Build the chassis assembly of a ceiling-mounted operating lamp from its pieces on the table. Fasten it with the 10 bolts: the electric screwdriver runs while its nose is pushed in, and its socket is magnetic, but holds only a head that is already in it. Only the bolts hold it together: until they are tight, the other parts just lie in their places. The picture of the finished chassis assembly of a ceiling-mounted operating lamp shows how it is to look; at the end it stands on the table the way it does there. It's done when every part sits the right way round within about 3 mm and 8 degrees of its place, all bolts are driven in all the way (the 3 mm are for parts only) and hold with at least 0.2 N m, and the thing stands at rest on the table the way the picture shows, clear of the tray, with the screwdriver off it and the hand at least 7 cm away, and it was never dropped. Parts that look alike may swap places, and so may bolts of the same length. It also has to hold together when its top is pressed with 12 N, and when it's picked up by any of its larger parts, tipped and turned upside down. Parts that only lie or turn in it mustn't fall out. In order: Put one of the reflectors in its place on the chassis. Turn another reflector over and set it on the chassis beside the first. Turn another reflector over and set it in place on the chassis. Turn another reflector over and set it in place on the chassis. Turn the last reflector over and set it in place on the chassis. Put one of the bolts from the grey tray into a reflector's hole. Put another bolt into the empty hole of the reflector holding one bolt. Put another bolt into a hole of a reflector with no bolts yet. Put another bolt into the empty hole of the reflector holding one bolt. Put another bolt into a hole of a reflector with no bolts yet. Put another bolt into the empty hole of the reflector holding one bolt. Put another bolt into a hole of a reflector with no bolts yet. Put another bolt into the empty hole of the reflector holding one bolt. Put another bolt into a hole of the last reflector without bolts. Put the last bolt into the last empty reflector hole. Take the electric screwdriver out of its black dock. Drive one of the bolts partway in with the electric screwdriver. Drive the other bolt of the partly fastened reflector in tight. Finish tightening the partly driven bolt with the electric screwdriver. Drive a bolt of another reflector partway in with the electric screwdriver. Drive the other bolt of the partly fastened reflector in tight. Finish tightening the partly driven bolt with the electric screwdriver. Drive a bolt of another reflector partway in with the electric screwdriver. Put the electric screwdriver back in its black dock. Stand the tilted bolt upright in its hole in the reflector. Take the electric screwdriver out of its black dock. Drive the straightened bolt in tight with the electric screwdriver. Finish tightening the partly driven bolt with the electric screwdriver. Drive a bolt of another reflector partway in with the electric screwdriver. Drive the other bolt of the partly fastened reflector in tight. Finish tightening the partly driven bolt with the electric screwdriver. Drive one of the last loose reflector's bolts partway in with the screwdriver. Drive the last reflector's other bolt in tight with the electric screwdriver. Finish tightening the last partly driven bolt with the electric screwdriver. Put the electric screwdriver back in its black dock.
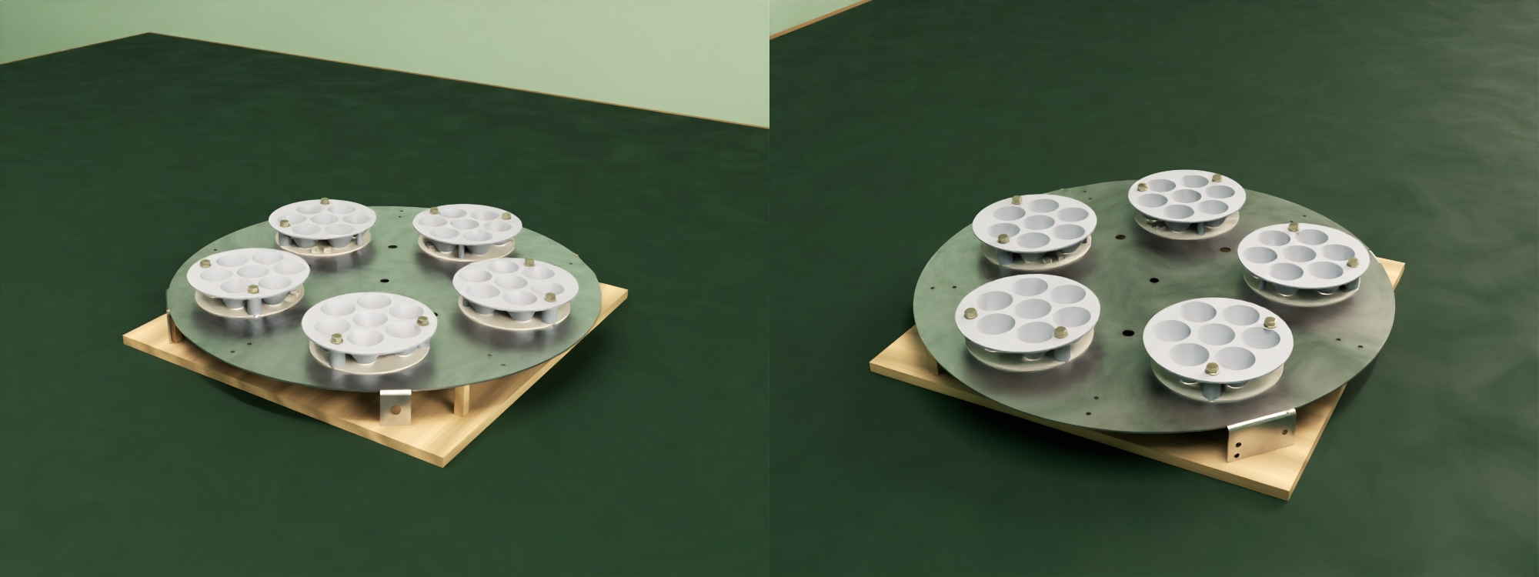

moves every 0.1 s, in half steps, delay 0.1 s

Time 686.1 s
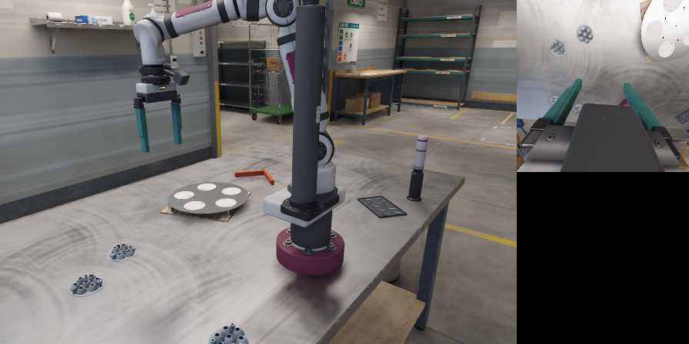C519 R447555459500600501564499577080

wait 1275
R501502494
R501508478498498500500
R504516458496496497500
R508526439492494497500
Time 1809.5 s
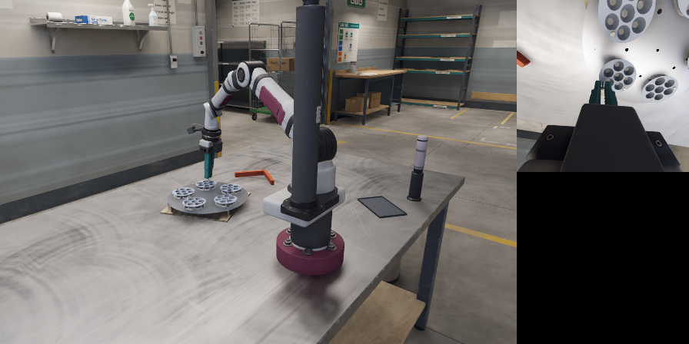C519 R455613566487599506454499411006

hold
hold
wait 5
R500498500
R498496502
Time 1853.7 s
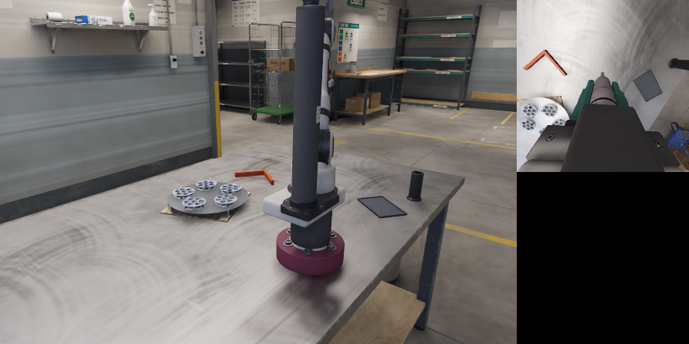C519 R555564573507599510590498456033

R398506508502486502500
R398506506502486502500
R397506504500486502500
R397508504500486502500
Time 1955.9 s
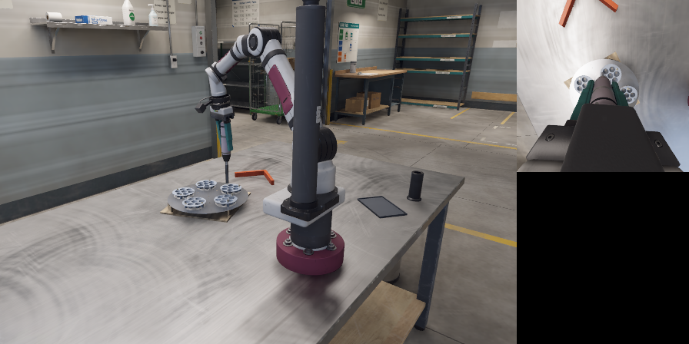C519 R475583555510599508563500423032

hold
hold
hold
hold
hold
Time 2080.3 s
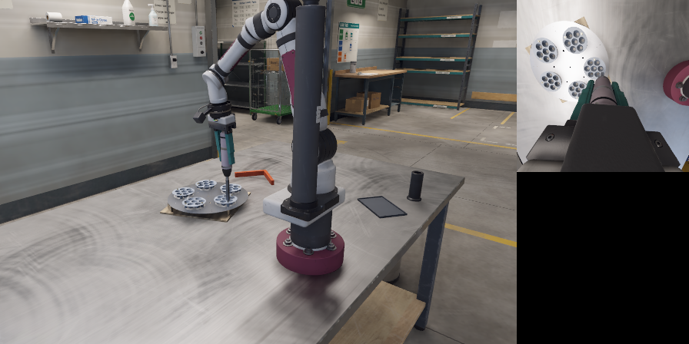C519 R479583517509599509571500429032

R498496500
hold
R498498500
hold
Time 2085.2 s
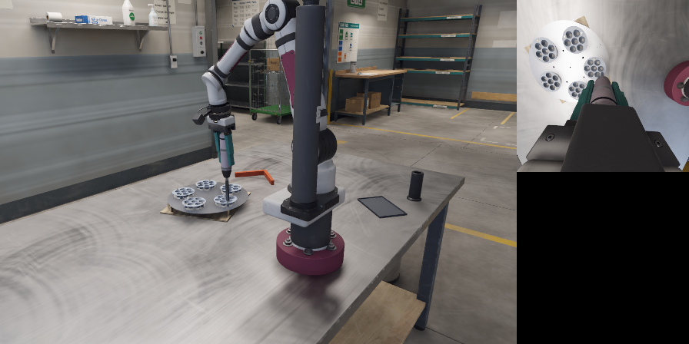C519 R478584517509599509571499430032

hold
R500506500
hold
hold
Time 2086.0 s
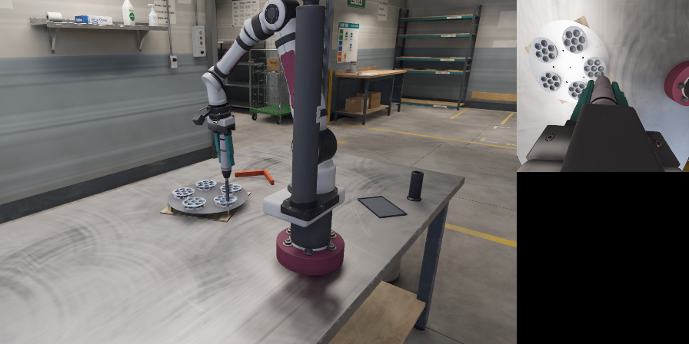C519 R478585517510599509571499430032

hold
hold
hold
R500506500
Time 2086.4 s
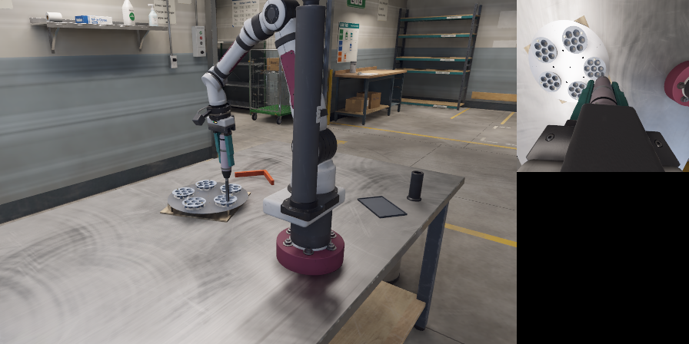C519 R478585517510599509571499430032

hold
hold
hold
R500506500
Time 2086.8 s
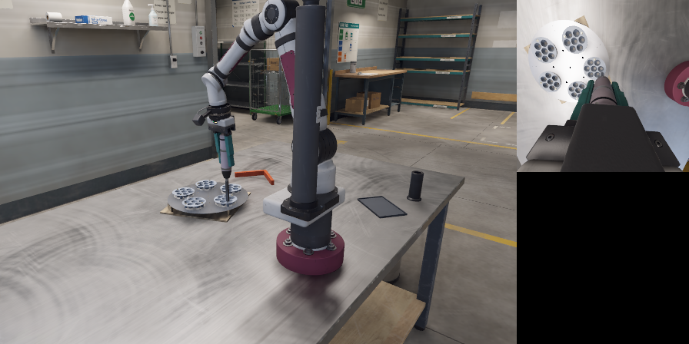C519 R478585517510599509571499429032

hold
hold
hold
R500506500
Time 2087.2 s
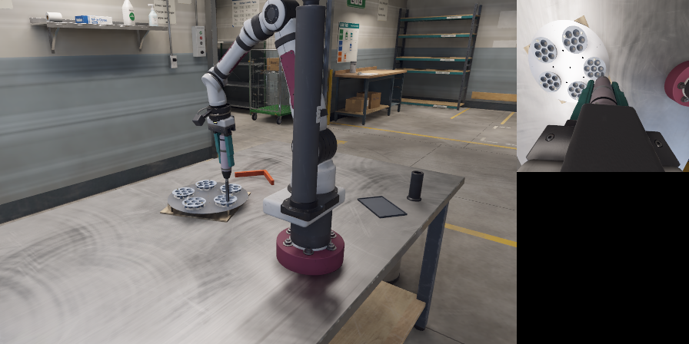C519 R478585517510599509571499429032

hold
hold
hold
hold
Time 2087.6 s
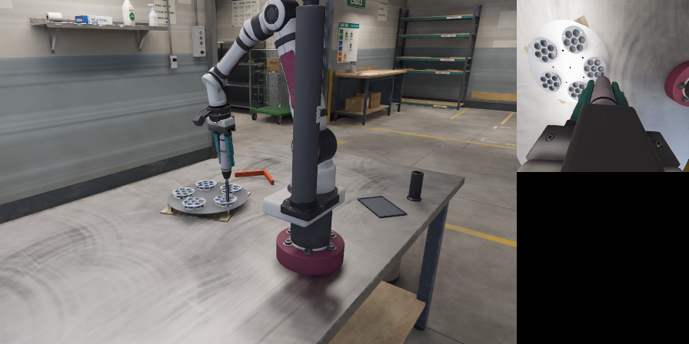C519 R478585517510599509571499429032

R500506500
hold
hold
hold
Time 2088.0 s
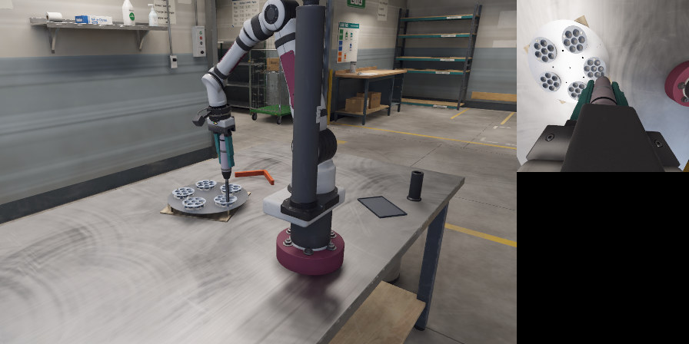C519 R478585517510599509571499429032

R500506500
hold
hold
hold
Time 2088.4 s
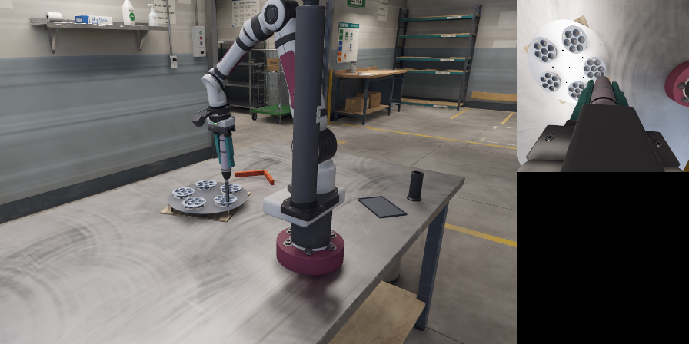C519 R478585517510599509571499429032

hold
R500506500
hold
hold
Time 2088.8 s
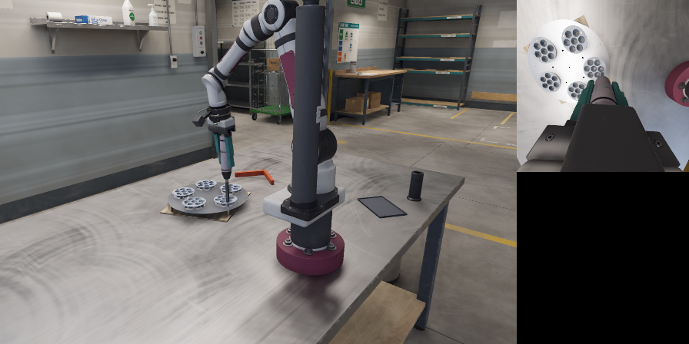C519 R478586517510599509571499429032

hold
hold
hold
R500506500
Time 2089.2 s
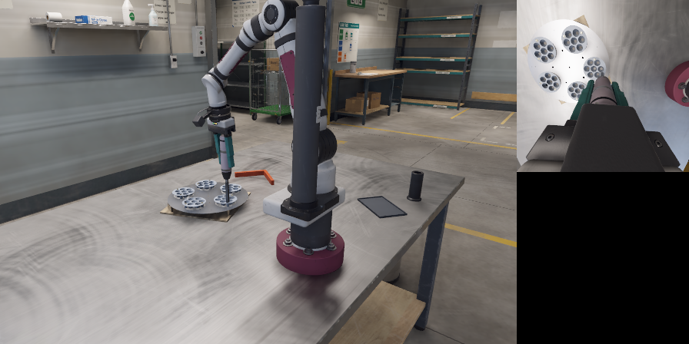C519 R478586517510599509571499429032

hold
hold
hold
hold
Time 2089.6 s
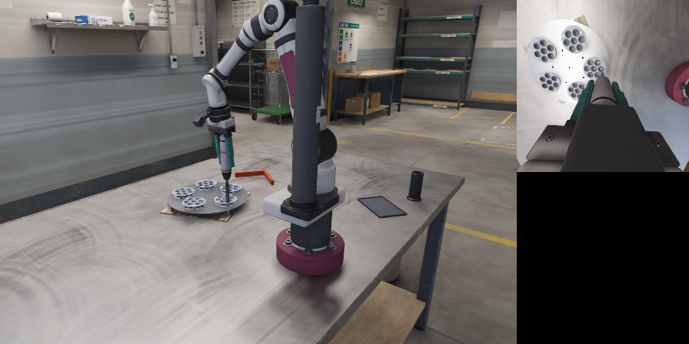C519 R478586517510599509571499430032

hold
hold
hold
hold
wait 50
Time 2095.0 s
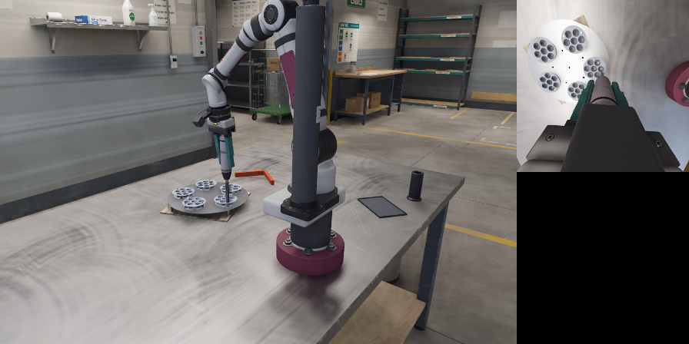C519 R478586517510599509571499429032

hold
hold
hold
hold
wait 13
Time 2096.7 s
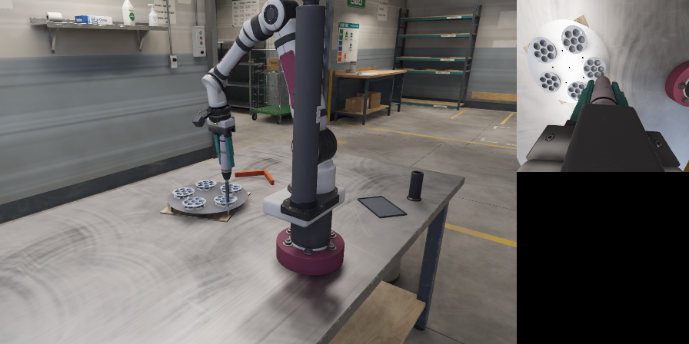C519 R478586517510599509571499429032

hold
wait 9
R496502497502500498500
R491498493505500495500
R487500490507500491500
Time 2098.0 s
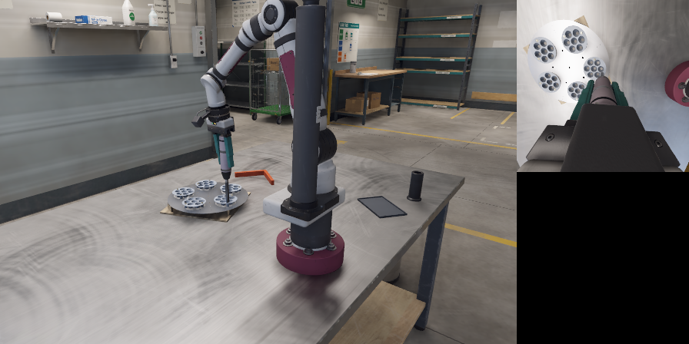C519 R478585516511599510571499429032

R485502490508500489500
R483504490508500489500
R484506488508500489500
R484506488508500489500
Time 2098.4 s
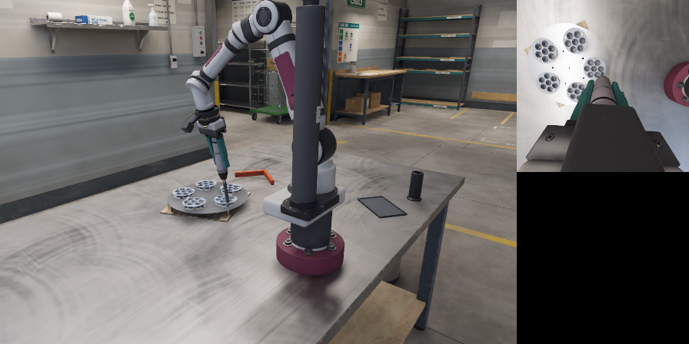C519 R475585514521596517570497429032

R485506490507500491500
R485506490505500491500
R483506490506498489500
R484508488508498489500
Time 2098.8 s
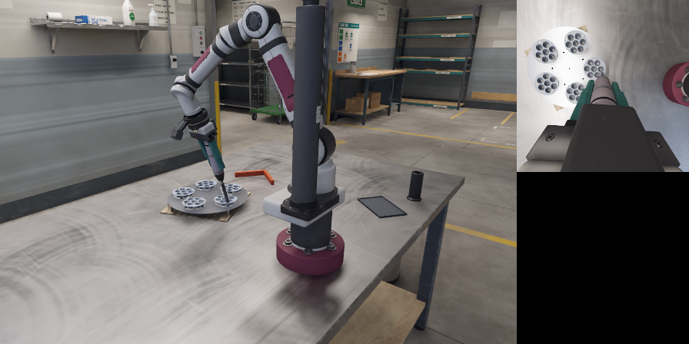C519 R472586512531592524570495429032

R485508488507500491500
R489506492505500493500
R493506495503500496500
R496502497500500498500
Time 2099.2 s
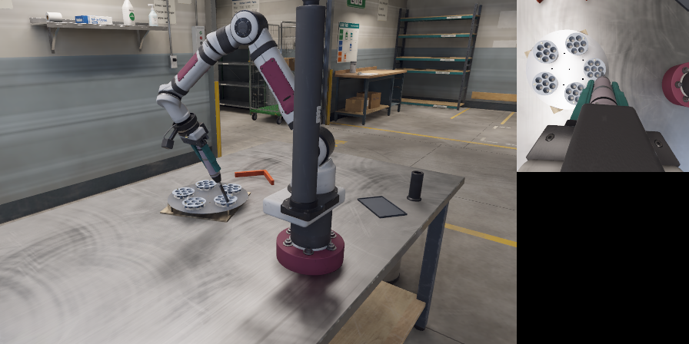C519 R469587510539587529570493429032

R498496500
R500490500
R500484500
R502484500500500502500
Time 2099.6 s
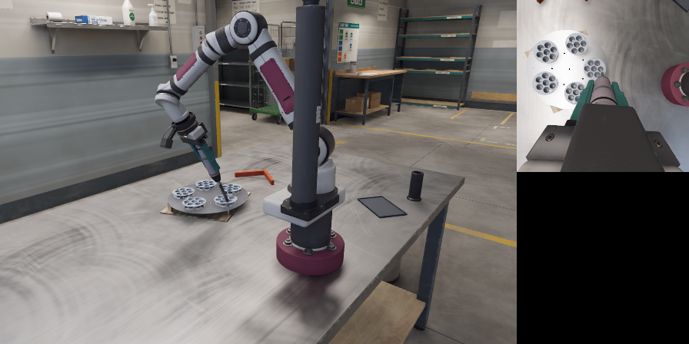C519 R469586510539587529570493429032

R503484505499500504500
R510482515495500507500
R520482531490500513500
R528484546485500520500
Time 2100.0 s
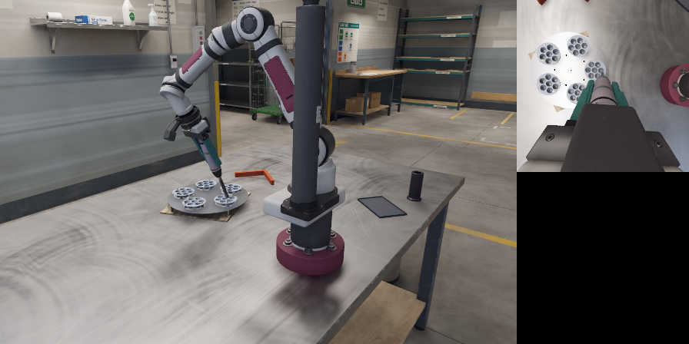C519 R470582512534590526570494429032

R535488555485500524500
R538494560485500524500
R538498560483500522500
R530500548487500518500
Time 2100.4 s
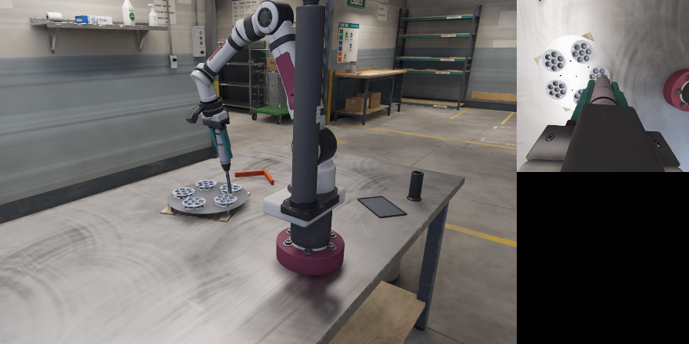C519 R478581524517597514571498429032

R520502533492500513500
R510500515
hold
hold
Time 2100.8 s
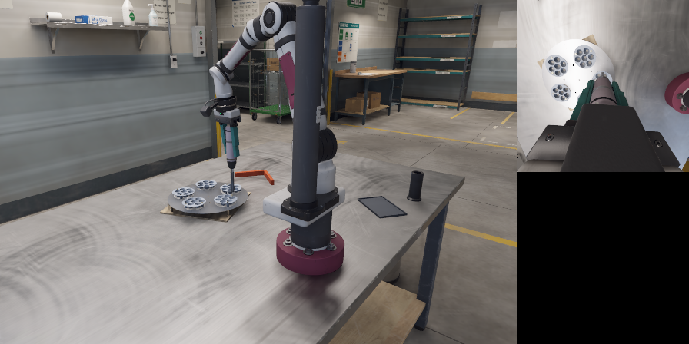C519 R482581530509599508571499429032

R500500500
hold
R500498500
hold
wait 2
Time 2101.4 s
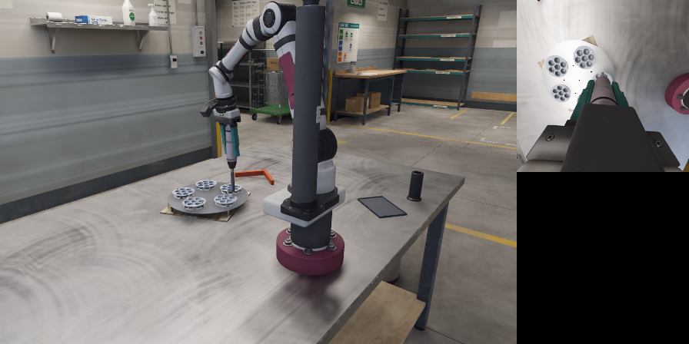C519 R482581530510599509571499429032

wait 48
R498500500
R497502495
R495506493
R497506495
R498506500
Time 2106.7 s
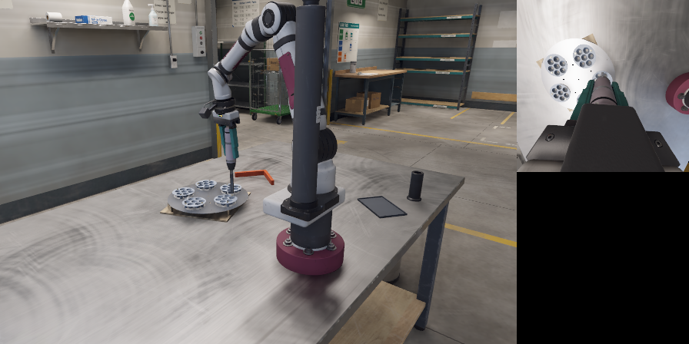C519 R481583529510599509571499429032

R500506500
R500506500
hold
hold
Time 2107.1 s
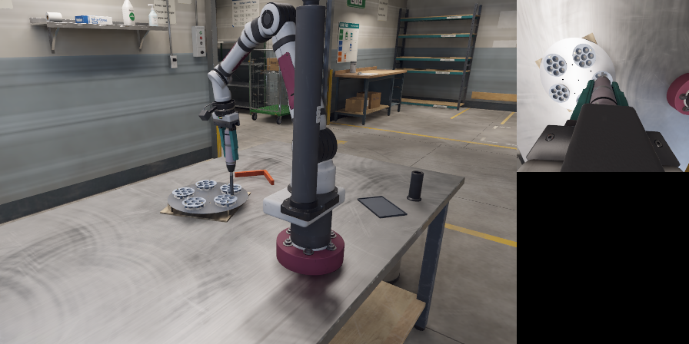C519 R481584529510599508571499429032

hold
hold
hold
hold
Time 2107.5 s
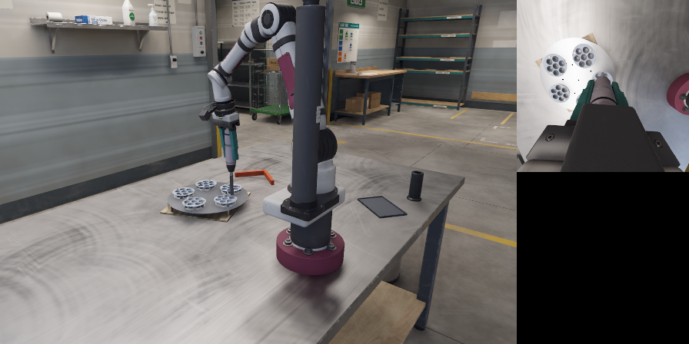C519 R481584529510599509571499429032

hold
hold
hold
hold
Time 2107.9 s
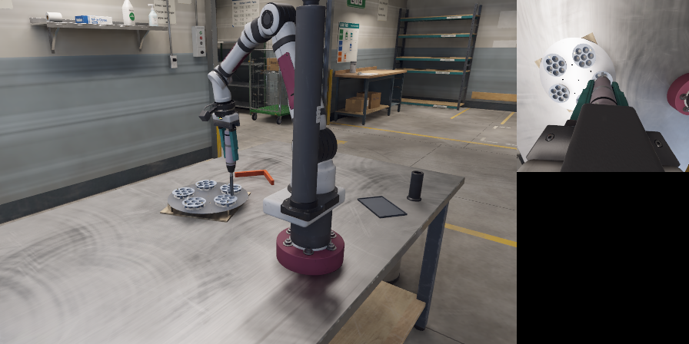C519 R481584529510599508571499429032

hold
hold
hold
hold
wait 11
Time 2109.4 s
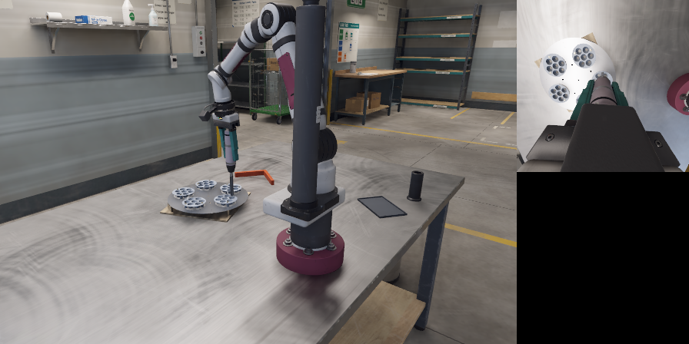C519 R481584529510599508571499429032

hold
hold
hold
hold
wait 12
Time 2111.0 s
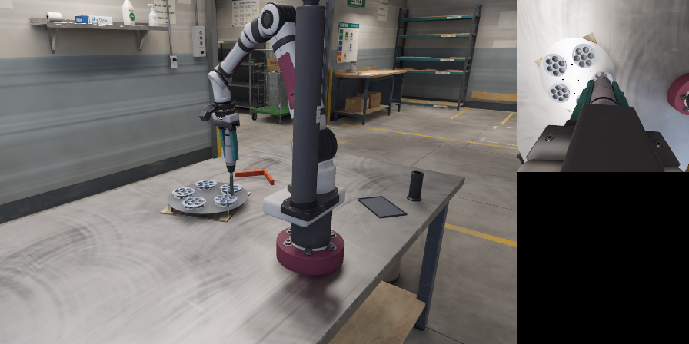C519 R481584529510599508571499429032

R500498500
R500504500
R500508500
R500510500
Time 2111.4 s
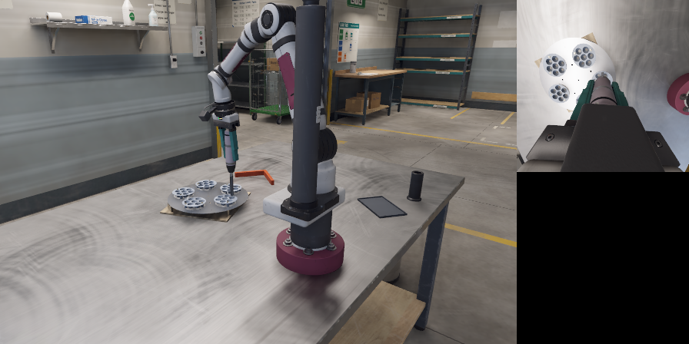C519 R481585529510599508571499429032

R500510500
hold
hold
hold
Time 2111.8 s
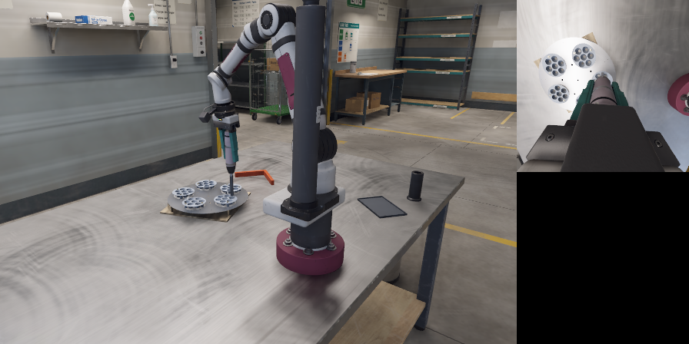C519 R481585529510599508571499430032

hold
hold
R500508500
hold
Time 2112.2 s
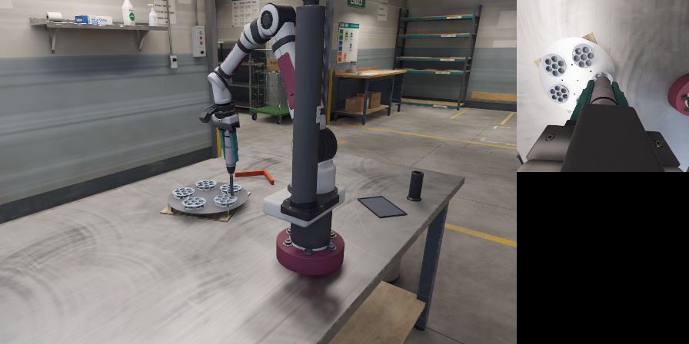C519 R481585529510599509571499430032

hold
hold
hold
hold
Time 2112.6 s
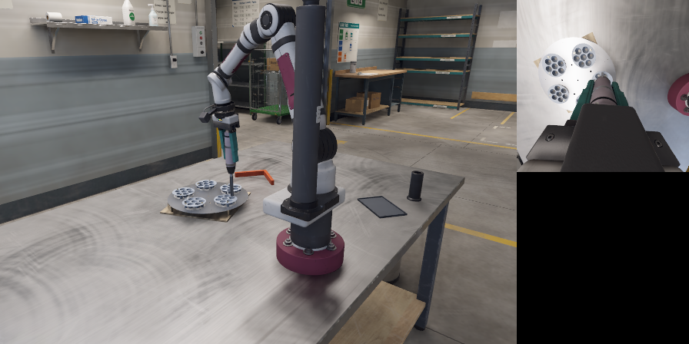C519 R481585529510599508571499430032

hold
R500508500
hold
hold
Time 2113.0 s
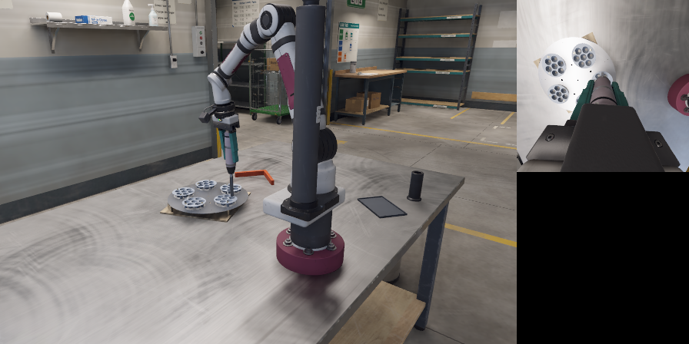C519 R481586529510599508571499430032

hold
hold
hold
hold
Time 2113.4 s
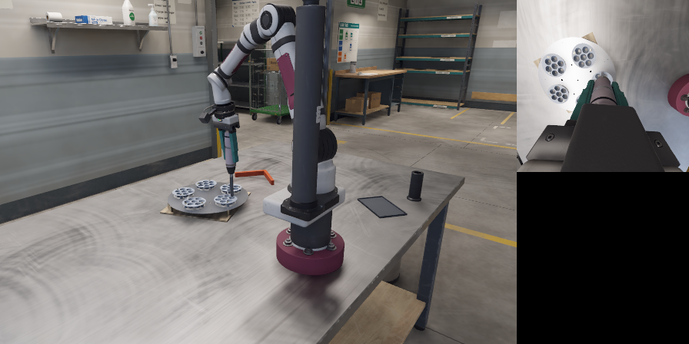C519 R481586529510599508571499430032

hold
hold
hold
hold
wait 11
